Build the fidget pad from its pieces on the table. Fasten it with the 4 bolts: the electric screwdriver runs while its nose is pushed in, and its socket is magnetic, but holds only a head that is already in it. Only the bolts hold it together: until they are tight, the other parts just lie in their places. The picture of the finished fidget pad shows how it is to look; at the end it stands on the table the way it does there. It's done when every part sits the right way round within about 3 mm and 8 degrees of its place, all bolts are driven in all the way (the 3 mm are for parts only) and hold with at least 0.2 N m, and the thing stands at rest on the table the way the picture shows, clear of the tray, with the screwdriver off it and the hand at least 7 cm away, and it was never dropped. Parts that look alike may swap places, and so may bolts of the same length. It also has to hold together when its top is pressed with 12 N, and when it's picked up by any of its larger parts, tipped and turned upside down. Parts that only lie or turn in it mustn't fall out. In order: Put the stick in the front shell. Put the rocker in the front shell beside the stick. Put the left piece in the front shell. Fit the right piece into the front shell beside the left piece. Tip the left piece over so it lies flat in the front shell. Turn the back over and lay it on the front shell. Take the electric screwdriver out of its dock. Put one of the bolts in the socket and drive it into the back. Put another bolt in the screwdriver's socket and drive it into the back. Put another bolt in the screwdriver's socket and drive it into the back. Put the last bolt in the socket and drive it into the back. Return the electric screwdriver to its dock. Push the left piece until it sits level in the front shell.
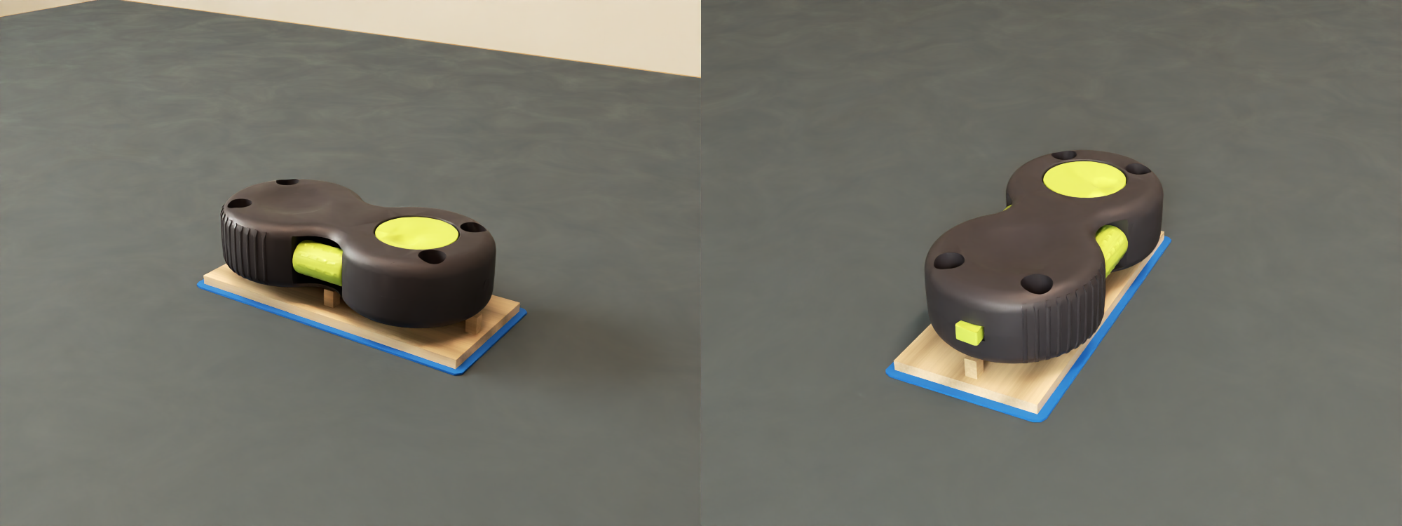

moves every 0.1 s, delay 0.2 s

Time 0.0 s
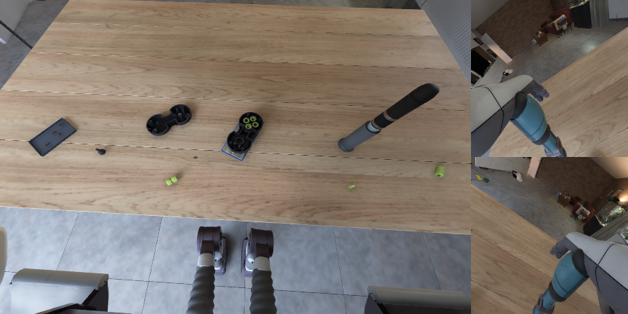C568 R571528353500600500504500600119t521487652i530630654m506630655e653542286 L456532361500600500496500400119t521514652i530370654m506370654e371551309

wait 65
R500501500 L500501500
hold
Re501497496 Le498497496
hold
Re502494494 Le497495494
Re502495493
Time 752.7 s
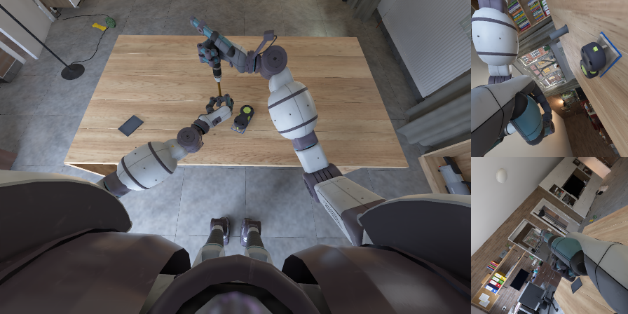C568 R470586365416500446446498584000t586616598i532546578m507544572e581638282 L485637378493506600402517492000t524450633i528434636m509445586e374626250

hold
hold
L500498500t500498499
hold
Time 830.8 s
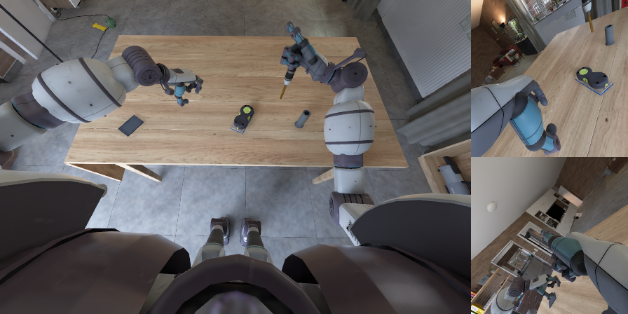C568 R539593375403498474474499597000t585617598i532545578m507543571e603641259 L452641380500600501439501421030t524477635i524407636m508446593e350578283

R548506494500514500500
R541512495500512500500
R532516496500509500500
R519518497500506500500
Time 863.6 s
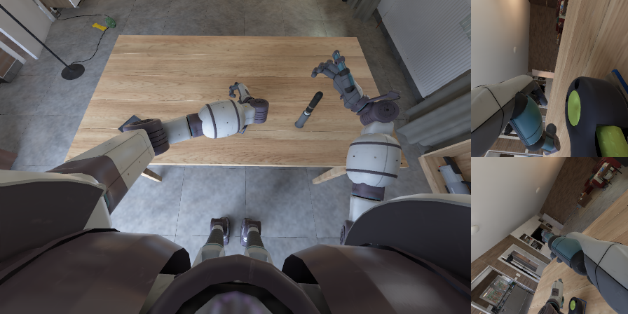C568 R576610371400498504504498600000t583618598i533600630m507605637e607643235 L493669404426561527489529405030t524477635i524406636m508446593e428619315

L499480500
L499476500497501500500
L501478498495503501500
L502484496491505502500e491489507
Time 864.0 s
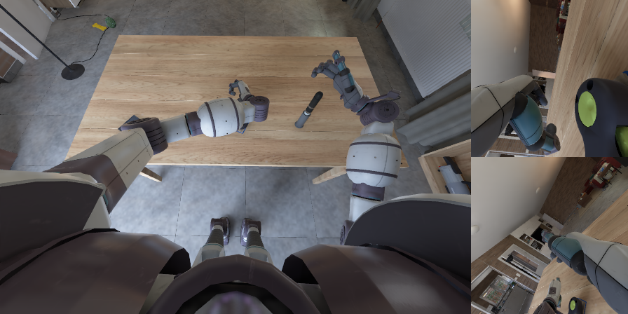C568 R576610371400498504504498600000t583618598i533600630m507605637e607643235 L492664404426561527489530405030t524477635i524406636m508446593e427617316

L503491495488507503500
L502495495485508504500
L502500494484509504500
L502501493484509504500
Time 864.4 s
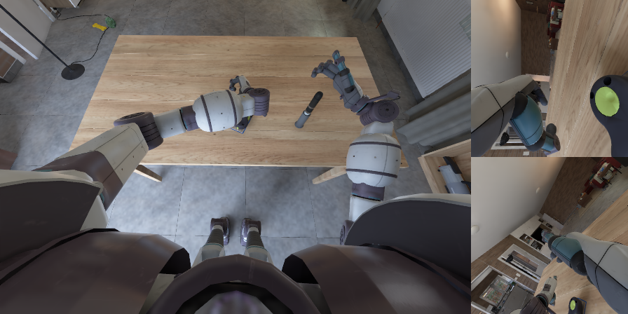C568 R576610371400498504504498600000t583618598i533600630m507605637e607643235 L493657402426562526482518403030t524477635i524406636m508446593e423613319

L502500494483509503500
L503500494483510503500
L503500495483510503500e496490507
L502501494483509504500
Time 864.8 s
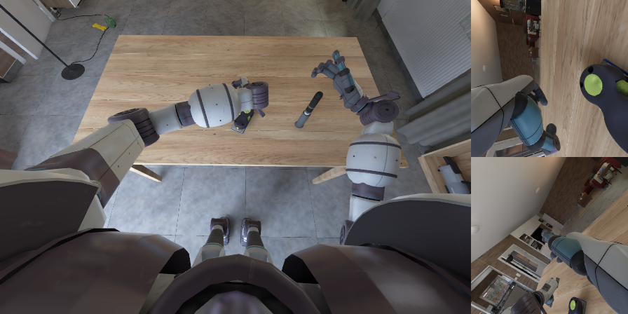C568 R576610371400498504504498600000t583618598i533600630m507605637e607643235 L494657399425563521469494405030t524477635i524406636m508446593e421611320

L502500494483509504500
L502501494483509503500
L502500494484509503500
L503500494485510502500
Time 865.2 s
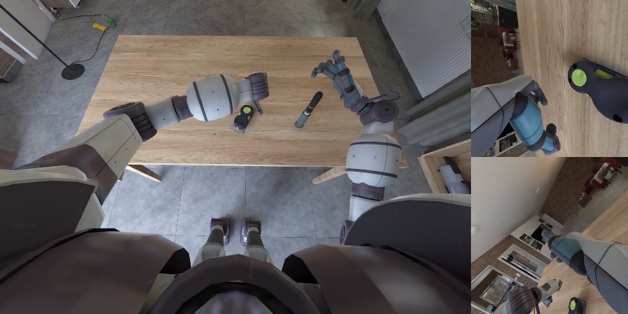C568 R576610371400498504504498600000t583618598i533600630m507605637e607643235 L495657397424563517457471415030t524477635i524406636m508446593e420607323

L505499494485512501500
L507499493487513499500
L509499492488514497500e494493503
L510499491489514496500
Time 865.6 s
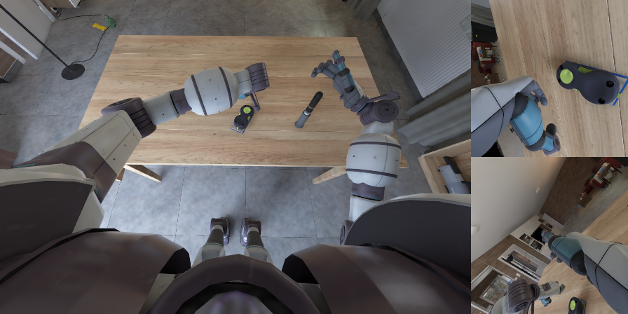C568 R576610371400498504504498600000t583618598i533600630m507605637e607643235 L496657394424564514446452431030t524477635i524406636m508446593e420605325

L510497493489515495500
L510499492489515494500
L510499493489515495500
L510499493489515495500
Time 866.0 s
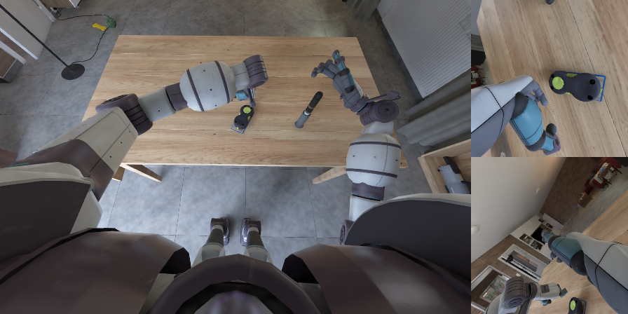C568 R576610371400498504504498600000t583618598i533600630m507605637e607643235 L501657391431570519431445452030t524477635i524406636m508446593e417603326

L511499494489515495500
L510499494489515495500
L510499494489515495500
L511500494490515494500
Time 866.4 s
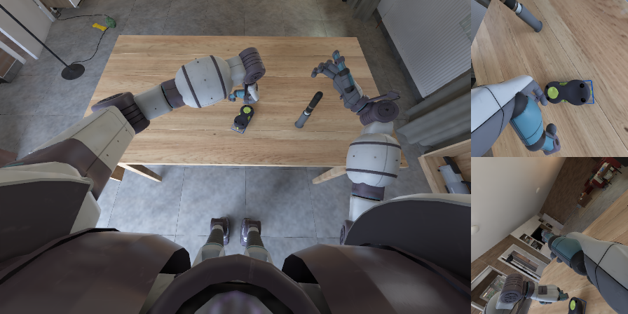C568 R576610371400498504504498600000t583618598i533600630m507605637e607643235 L506657388441577522420445477030t524477635i524406636m508446593e415602326

L513500495492515493500
L514499496494515491500
L515498497496514489500
L516499497498514487500
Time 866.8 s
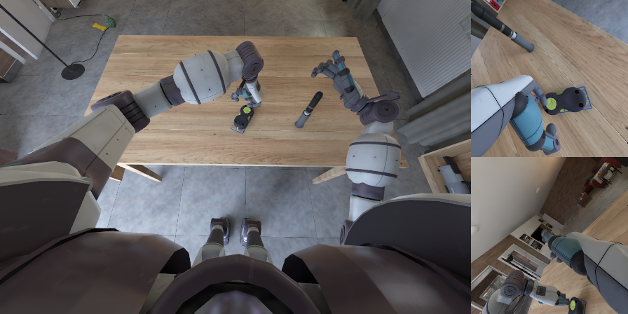C568 R576610371400498504504498600000t583618598i533600630m507605637e607643235 L511657386452585523413450503030t524477635i524406636m508446593e416601326

L516500498499514487500
L517499498499514487500
L518499499499514486500
L518500499499514486500
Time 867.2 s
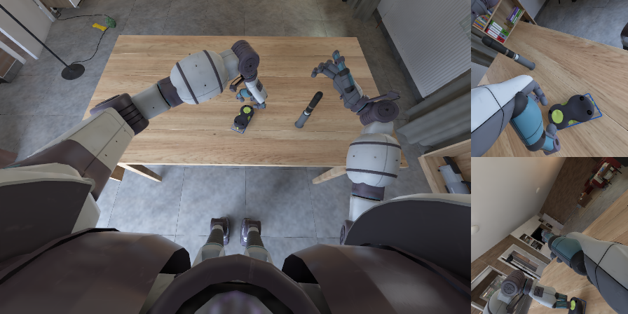C568 R576610371400498504504498600000t583618598i533600630m507605637e607643235 L518657385472592528409466523030t524477635i524406636m508446593e414603324

L517501500500514486500
L516501500500514486500
L515500501501513486500
L514501503502512486500
